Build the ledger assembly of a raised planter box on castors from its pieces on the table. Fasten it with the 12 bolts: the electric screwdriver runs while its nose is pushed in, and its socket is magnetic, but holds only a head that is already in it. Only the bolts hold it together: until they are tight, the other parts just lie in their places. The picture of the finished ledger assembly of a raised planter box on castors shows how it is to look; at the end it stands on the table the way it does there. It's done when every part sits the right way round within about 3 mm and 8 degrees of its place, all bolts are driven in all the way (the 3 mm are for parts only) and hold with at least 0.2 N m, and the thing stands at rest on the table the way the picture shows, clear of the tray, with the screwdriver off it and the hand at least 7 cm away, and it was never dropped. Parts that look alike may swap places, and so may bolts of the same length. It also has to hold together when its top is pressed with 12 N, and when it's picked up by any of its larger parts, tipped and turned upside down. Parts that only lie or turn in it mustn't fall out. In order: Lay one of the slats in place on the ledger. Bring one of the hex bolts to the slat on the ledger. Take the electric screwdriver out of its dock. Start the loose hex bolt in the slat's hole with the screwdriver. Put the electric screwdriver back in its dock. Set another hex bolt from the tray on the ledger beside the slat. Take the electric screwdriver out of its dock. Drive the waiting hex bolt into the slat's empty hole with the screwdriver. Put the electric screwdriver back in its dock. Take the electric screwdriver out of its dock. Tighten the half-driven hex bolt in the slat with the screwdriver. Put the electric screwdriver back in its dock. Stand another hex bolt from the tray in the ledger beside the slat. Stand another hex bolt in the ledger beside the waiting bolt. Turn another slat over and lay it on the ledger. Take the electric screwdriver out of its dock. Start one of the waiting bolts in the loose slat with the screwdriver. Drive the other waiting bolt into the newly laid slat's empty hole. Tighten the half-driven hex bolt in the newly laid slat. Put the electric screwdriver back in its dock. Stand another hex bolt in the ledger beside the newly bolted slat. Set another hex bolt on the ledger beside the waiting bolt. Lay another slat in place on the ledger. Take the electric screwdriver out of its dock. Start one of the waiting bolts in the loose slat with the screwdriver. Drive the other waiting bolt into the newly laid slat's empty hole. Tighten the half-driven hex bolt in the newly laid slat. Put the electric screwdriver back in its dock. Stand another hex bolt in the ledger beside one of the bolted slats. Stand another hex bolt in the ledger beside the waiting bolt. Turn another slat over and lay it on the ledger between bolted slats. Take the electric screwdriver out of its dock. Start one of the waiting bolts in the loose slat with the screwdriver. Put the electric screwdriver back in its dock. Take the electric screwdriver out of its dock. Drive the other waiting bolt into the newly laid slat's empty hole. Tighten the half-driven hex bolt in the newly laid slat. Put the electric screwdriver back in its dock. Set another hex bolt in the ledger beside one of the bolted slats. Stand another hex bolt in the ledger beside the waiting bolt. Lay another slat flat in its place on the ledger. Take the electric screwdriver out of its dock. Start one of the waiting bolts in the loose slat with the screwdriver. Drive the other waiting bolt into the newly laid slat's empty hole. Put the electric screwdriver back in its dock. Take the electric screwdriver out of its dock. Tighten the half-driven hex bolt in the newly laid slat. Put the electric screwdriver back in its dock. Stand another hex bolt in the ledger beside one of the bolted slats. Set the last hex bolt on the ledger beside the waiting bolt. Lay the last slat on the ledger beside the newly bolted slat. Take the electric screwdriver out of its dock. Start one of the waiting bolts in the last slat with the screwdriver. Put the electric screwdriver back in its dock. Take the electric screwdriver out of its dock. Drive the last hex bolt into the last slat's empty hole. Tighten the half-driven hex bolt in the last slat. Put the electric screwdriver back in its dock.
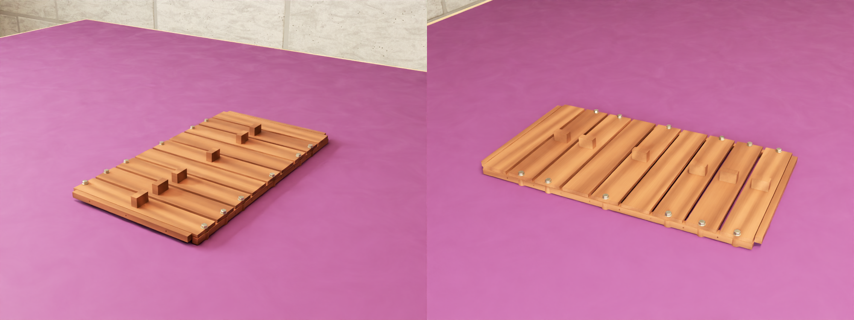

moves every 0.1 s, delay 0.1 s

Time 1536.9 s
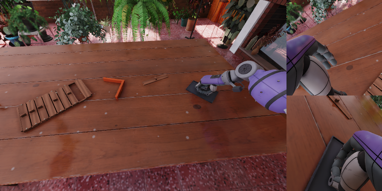C550 R584613357500600500424500566000t518543606i519552607m507545563r490543556e611556271 L358552339505600498535496407058t515490624i521417625m504417625r488416622e386537256 E495550

R505500506
R504498505
R503495504t503520485i504482486
R503491504t502512491i502488492m500499504r500498503
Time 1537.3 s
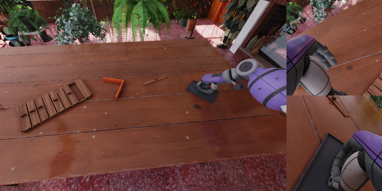C550 R586613360500600500424500566000t518543606i519552607m507545563r490543556e610556274 L358552339505600498535496407058t515490624i521417625m504417625r488416622e386537256 E495550

R506488506t500500498i500499499m500499509r500499506
R511484512t500492501i499507501m499500508r500498509
R513483516t500494500i499505501m499500506r500498507
R512484515t500492502i499507501
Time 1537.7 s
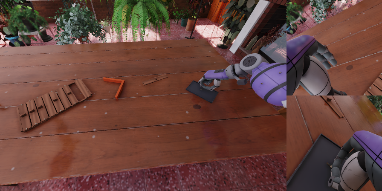C550 R588609362500600500424500566000t518542606i519552607m507544569r490542560e609555277 L358552339505600498535496407058t515490624i521417625m504417625r488416622e386537256 E495550

R509489511500500500500t500495500m500500502r500500502
R505494506m500500502
hold
R500500500
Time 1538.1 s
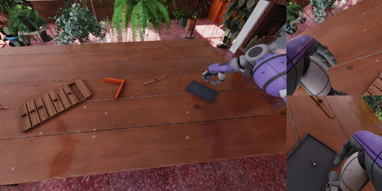C550 R593603368500600500424500565004t518533606i518560608m506544574r490540566e605552282 L358552339505600498535496407058t515490624i521417625m504417625r488416622e386537256 E495550

hold
hold
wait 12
R500499500
R500494500
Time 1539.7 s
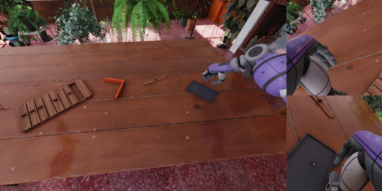C550 R593603368500600500424500566004t518533606i518561608m506544574r490540566e605552282 L358552339505600498535496407058t515490624i521417625m504417625r488416622e386537256 E495550

R499489499501502500500
R497494497501507501500
R495504495502511502500e513502483
R494509495503514502500
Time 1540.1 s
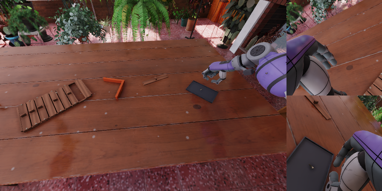C550 R592600367500600501428499569004t518533606i518561608m506544574r490540566e608552280 L358552339505600498535496407058t515490624i521417625m504417625r488416622e386537256 E495550

R494510495503515503500
R493510494502514503500
R494510495502513502500
R495507496502510501500
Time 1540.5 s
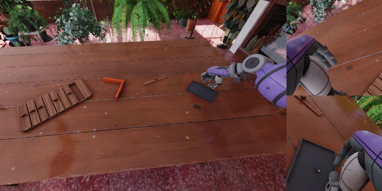C550 R590605365497600505444494582005t518533606i518561608m506544574r490540566e613553271 L358552339505600498535496407058t515490624i521417625m504417625r488416622e386537256 E495550

R496505497502507501500
hold
R499501499
hold
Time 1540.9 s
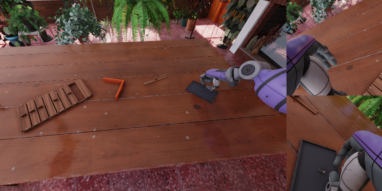C550 R588607364496600508453491588005t518533606i518561608m506544574r490540566e615553268 L358552339505600498535496407058t515490624i521417625m504417625r488416622e386537256 E495550

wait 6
R499501500
R497503500500499500500
R496505499
R497505499500498500500
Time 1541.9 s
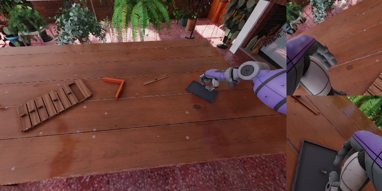C550 R587608364496600508452491587005t518533606i518561608m506544574r490540566e615554268 L358552339505600498535496407058t515490624i521417625m504417625r488416622e386537256 E495550

R497505499
R497505499500498501500
R497504499
R497504499500498500500
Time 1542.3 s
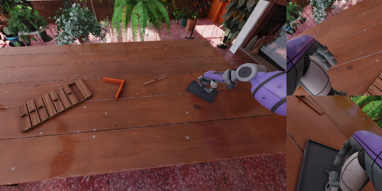C550 R586610363495600508450491586005t518533606i518561608m506544574r490540566e614555268 L358552339505600498535496407058t515490624i521417625m504417625r488416622e386537256 E495550

R497505499
R498506499500499500500
R498506500
R499505500
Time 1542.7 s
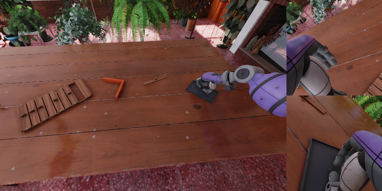C550 R585612363495600508448491585005t518533606i518561608m506544574r490540566e614556268 L358552339505600498535496407058t515490624i521417625m504417625r488416622e386537256 E495550

R499506500
R500506500
R500504500
R500500500t500500501
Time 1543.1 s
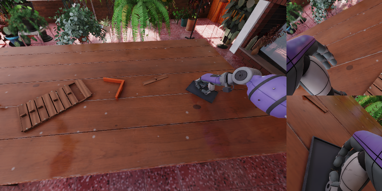C550 R584614363495600508449491585004t518533605i518561608m506544574r490540566e613557269 L358552339505600498535496407058t515490624i521417625m504417625r488416622e386537256 E495550

hold
Rt500500501
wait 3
Rt500501501i500498500
R501502500t500501500i500498499m500500499
R502505500500499500500t500503499i500496498m500500497r500500497
Rt500504498i501496498
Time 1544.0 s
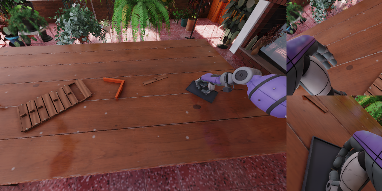C550 R585614363495600508448491585002t518535606i518559608m506544574r490541566e613557268 L358552339505600498535496407058t515490624i521417625m504417625r488416622e386537256 E495550

Rm500500497r500500497
Rt500502500i500498499m500500497r500500497
Ri500498500m500500497r500500497
Rm500500497r500500497
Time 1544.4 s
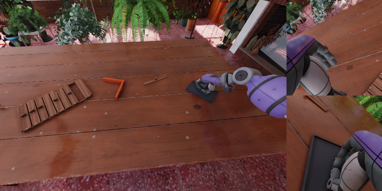C550 R585614363495600508448491585000t518539604i519556606m506544570r490541562e613557269 L358552339505600498535496407058t515490624i521417625m504417625r488416622e386537256 E495550

Rt500501501i500498500m500500497r500500497
Rt500502501m500500497
Ri500498500m500500497r500501497
Rm500500497
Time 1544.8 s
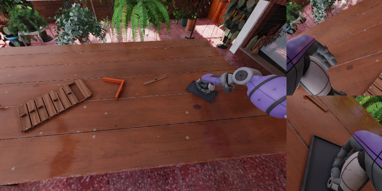C550 R585614363495600508448491585000t518540604i519554606m506544566r490541559e613557269 L358552339505600498535496407058t515490624i521417625m504417625r488416622e386537256 E495550

Rt500502500m500501498
R500501500i500498499m500501498r499501499
R500500499
R500499499i500497499r500501499
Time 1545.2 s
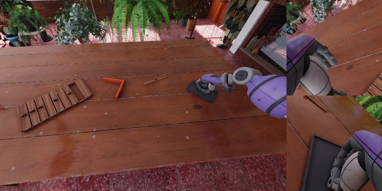C550 R585614363495600508448491585000t518540604i519554606m506545563r490542556e613557268 L358552339505600498535496407058t515490624i521417625m504417625r488416622e386537256 E495550

R500499500
R500498501t500503499
R500497501
R500496501
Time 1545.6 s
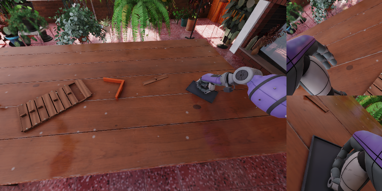C550 R585614363495600508448491585000t518540605i519553607m506545562r490543556e613557268 L358552339505600498535496407058t515490624i521417625m504417625r488416622e386537256 E495550

R500495501
R500494500
R500493499
R500492500
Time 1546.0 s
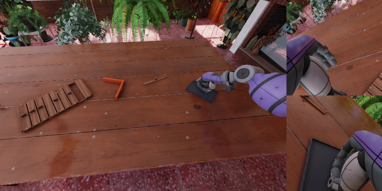C550 R585611363495600508448491585000t518540605i519554607m506545562r490543556e613556268 L358552339505600498535496407058t515490624i521417625m504417625r488416622e386537256 E495550

R500492501
hold
R500498500
hold
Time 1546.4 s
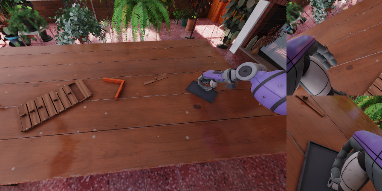C550 R585609363495600508448491585000t518540605i519554607m506545562r490543556e614555268 L358552339505600498535496407058t515490624i521417625m504417625r488416622e386537256 E495550

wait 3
R500499500
R497492501500501500500
R492483504500503500500
R480477509500506500500
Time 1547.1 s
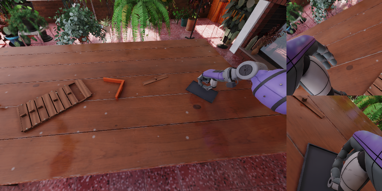C550 R584606364495600508449491585000t518540605i519554607m506545562r490543556e614555268 L358552339505600498535496407058t515490624i521417625m504417625r488416622e386537256 E495550

R469476513499509500500
R461476515499511500500i501497499
R459476516500512500500
R459476518500512500500
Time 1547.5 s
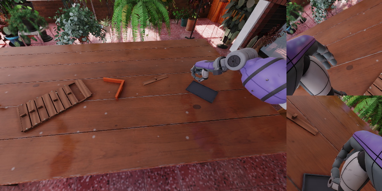C550 R570596369496600507461492592000t518540605i519553607m506545562r490543556e611554274 L358552339505600498535496407058t515490624i521417625m504417625r488416622e386537256 E495550

R460477518500512500500t501504498i500496498
R458479518500513500500
R456484516500514500500
R452490513500515499500
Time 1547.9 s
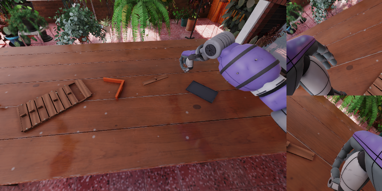C550 R553587377497600508479492597000t518540605i519553607m506545562r490543556e600555285 L358552339505600498535496407058t515490624i521417625m504417625r488416622e386537256 E495550

R450495509500515499500e461501525
R450498505500515500500
R452500501500515500500
R451502497499516500500
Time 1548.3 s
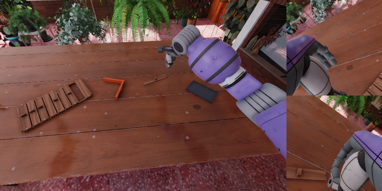C550 R532585380499600508501492600000t518540605i519553607m506545562r490543556e583556296 L358552339505600498535496407058t515490624i521417625m504417625r488416622e386537255 E495550

R450502494499517500500
R452505489500516499500
R453508486500515499500
R454510483500515500500e456501503
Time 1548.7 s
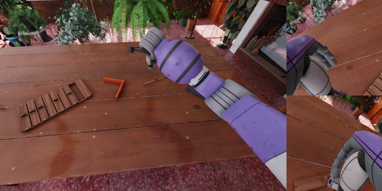C550 R513586377501600507523493597000t518540605i519553607m506545562r490543556e563558302 L358552339505600498535496407058t515490624i521417625m504417625r488416622e386537255 E495550

R454511480500515500500
R456513480500514500500
R459514480499514500500e456498496
R467511483499511500500e466492499
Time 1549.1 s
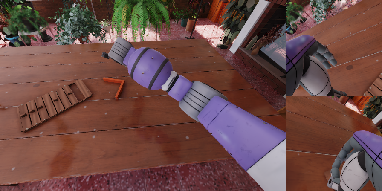C550 R494591370502600506543494590000t518540605i519553607m506545562r490543556e544559302 L358552339505600498535496407058t515490624i521417625m504417625r488416622e386537256 E495550

R476507488500508500500e476489500
R487504494
R496501498500501500500
hold
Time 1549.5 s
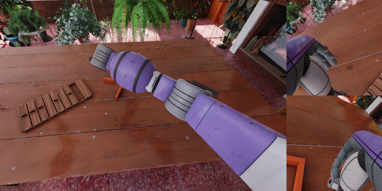C550 R483595364503600505554494584000t518540605i519553607m506545562r490543556e533556301 L358552339505600498535496407058t515490624i521417625m504417625r488416622e386537256 E495550

hold
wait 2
B500502499
B499505499
B499508498
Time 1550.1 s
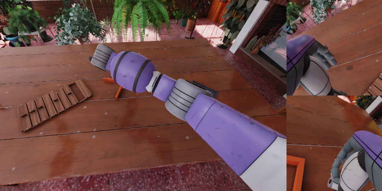C550 R483595364503600505554494584000t518540605i519553607m506545562r490543556e533556301 L358552339505600498535496407058t515490624i521417625m504417625r488416622e386537255 E495550

B499511497
B498513496
B498515496
B498517495
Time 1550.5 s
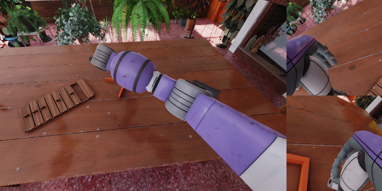C550 R483595364503600505554494584000t518540605i519553607m506545562r490543556e533556301 L358552339505600498535496407058t515490624i521417625m504417625r488416622e387537255 E495550

B497520494
B497522494
R499500500 B497524494
B497526493
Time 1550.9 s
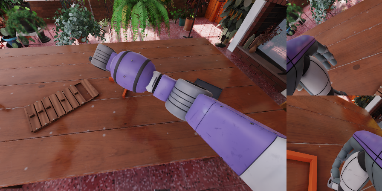C550 R483595364503600505554494584000t518540605i519553607m506545562r490543556e534556301 L358552339505600498535496407058t515490624i521417625m504417625r488416622e387537256 E495550

B496529492
B496531491
B496532491
B496533491
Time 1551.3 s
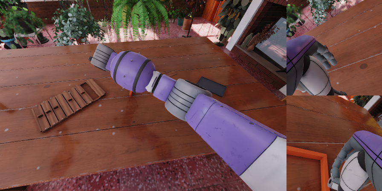C550 R483595364503600505554494584000t518540605i519553607m506545562r490543556e533556301 L358552339505600498535496407058t515490624i521417625m504417625r488416622e386537256 E495550

B496535490
B496537490
B495537490
B495538489
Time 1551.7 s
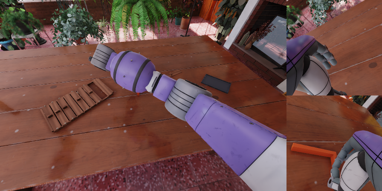C550 R483595364503600505554494584000t518540605i519553607m506545562r490543556e534556302 L358552339505600498535496407058t515490624i521417625m504417625r488416622e388537256 E495550

B495540489
B495540489
B495540489
B495541488
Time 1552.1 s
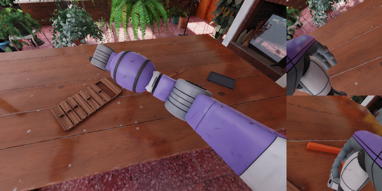C550 R483595364503600505554494584000t518540605i519553607m506545562r490543556e533556301 L358552339505600498535496407058t515490624i521417625m504417625r488416622e386537256 E495550

B495540489
B495541489
B495541489
B495541488
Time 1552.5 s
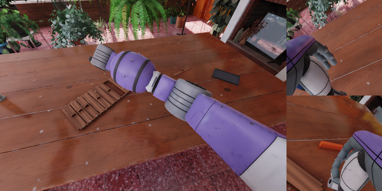C550 R483595364503600505554494584000t518540605i519553607m506545562r490543556e534556302 L358552339505600498535496407058t515490624i521417625m504417625r488416622e388537256 E495550

B495540489
B495539489
B495538489
B496536490
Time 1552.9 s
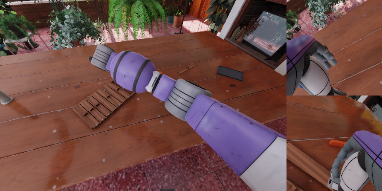C550 R483595364503600505554494584000t518540605i519553607m506545562r490543556e534556302 L358552339505600498535496407058t515490624i521417625m504417625r488416622e388537256 E495550

B496536490
B496535490
B496533491
B496531492
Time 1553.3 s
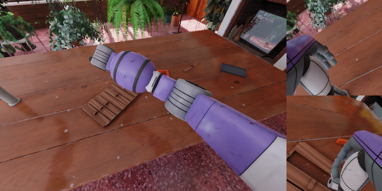C550 R483595364503600505554494584000t518540605i519553607m506545562r490543556e534556302 L358552339505600498535496407058t515490624i521417625m504417625r488416622e388537255 E495550

B496529492
B496528492
B497526493
B497523493
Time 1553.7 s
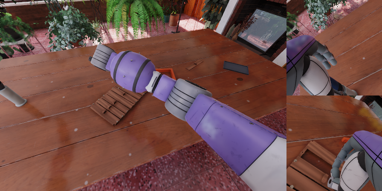C550 R483595364503600505554494584000t518540605i519553607m506545562r490543556e532556301 L358552339505600498535496407058t515490624i521417625m504417625r488416622e386537255 E495550

B497521494
B497519495
B498517496
B498514496
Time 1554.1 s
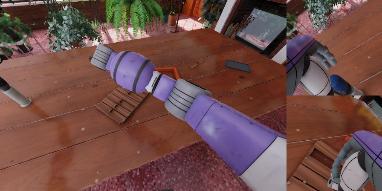C550 R483595364503600505554494584000t518540605i519553607m506545562r490543556e532556301 L358552339505600498535496407058t515490624i521417625m504417625r488416622e386537256 E495550

B499511496
B499509497
B499507498
B499504499
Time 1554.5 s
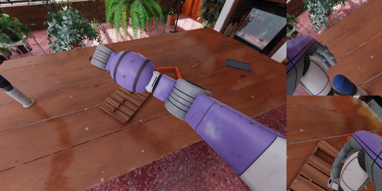C550 R483595364503600505554494584000t518540605i519553607m506545562r490543556e533556301 L358552339505600498535496407058t515490624i521417625m504417625r488416622e386537255 E495550

hold
hold
hold
hold
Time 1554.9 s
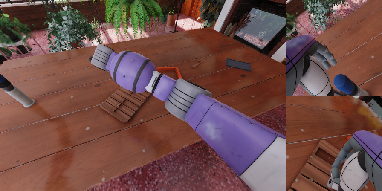C550 R483595364503600505554494584000t518540605i519553607m506545562r490543556e532556301 L358552339505600498535496407058t515490624i521417625m504417625r488416622e386537255 E495550

hold
hold
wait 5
R500498500
R499495500
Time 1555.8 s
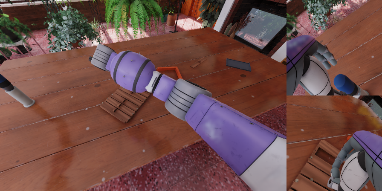C550 R483595364503600505554494584000t518540605i519553607m506545562r490543556e532556301 L358552339505600498535496407058t515490624i521417625m504417625r488416622e386537255 E495550

R499504499e502495503
R500523498e503498502
R501532498500501500500e502501500
R500528498e500501500
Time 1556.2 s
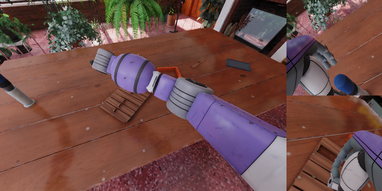C550 R483600364503600505554494584000t518540605i519553607m506545562r490543556e533555302 L358552339505600498535496407058t515490624i521417625m504417625r488416622e386537256 E495550

R499517499
R500507499
R499502499
hold
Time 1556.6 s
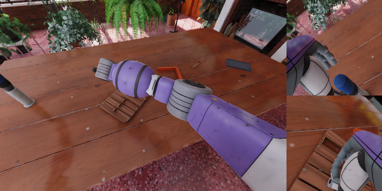C550 R483606363503600505555494583000t518540605i519553607m506545562r490543556e533556301 L358552339505600498535496407058t515490624i521417625m504417625r488416622e386537255 E495550

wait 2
R500500500
R500502500e500496502
R500504501
R501505501e499496502
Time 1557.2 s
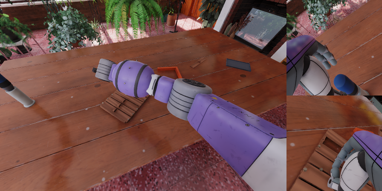C550 R483607363503600505555494583000t518540605i519553607m506545562r490543556e533555302 L358552339505600498535496407058t515490624i521417625m504417625r488416622e386537256 E495550

R500505500
R501505500500501500500e499497502
R500505500
R500504500e499497502
